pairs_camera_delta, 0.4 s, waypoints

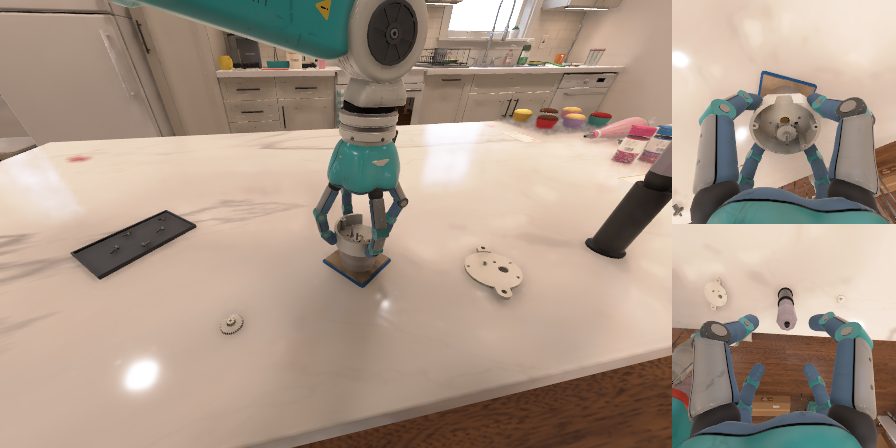R 432 -187 227, 0 82 58, 86 29 -41, 74, tips 0 -44 123, 43 0 123, 0 43 123, -43 0 123. L 32 10 336, -1 82 57, 95 -16 25, 64, tips 0 40 123, 38 0 123, 0 -37 123, -39 0 123. Base. Head -5 35. Camera 260, 0 -82 -58

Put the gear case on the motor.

R: position x=+0 y=+0 z=+0 rotation rx=+0.1 ry=+0.0 rz=+0.0 grip=+1 thumb thumb_x=+0 thumb_y=+0 thumb_z=+0 index index_x=+1 index_y=+0 index_z=+0 middle middle_x=+0 middle_y=+1 middle_z=+0 ring ring_x=-1 ring_y=+0 ring_z=+0 | L: position x=+2 y=+1 z=+0 rotation rx=-0.4 ry=-6.1 rz=-4.2 grip=-15 thumb thumb_x=+0 thumb_y=-12 thumb_z=-3 index index_x=-21 index_y=-2 index_z=-6 middle middle_x=+5 middle_y=+20 middle_z=-5 ring ring_x=+17 ring_y=-2 ring_z=-4 | head pan=+0.2 tilt=+0.0
